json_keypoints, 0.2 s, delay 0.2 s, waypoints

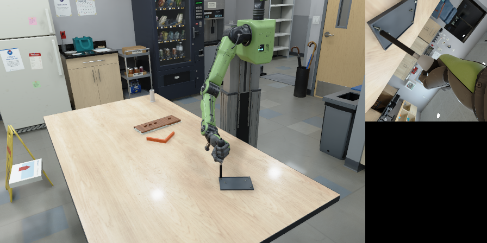R 591 -520 152, 71 -71 -4, 71 71 -3, 0, tips 35 64 102, 20 38 67, 5 37 67, -10 35 60. Base. Camera 1537 -963 778, -88 28 -40, 32 95 -4
{"arm": {"points": [506.4, -435.2, 156.7, 584.0, -527.2, 152.3, 598.1, -513.0, 151.8], "thumb": [34.7, 64.5, 102.1], "index": [19.9, 37.9, 67.4], "middle": [5.4, 37.0, 66.6], "ring": [-9.6, 34.8, 60.5]}, "base": [0.0, 0.0, 0.000]}

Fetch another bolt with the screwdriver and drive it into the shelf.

{"arm": {"points": [505.6, -437.6, 159.8, 582.2, -530.4, 154.4, 596.5, -516.4, 154.0], "thumb": [34.7, 65.2, 101.5], "index": [20.1, 44.8, 59.3], "middle": [5.0, 47.0, 59.6], "ring": [-10.2, 43.8, 52.5]}, "base": [0.0, 0.0, 0.001]}
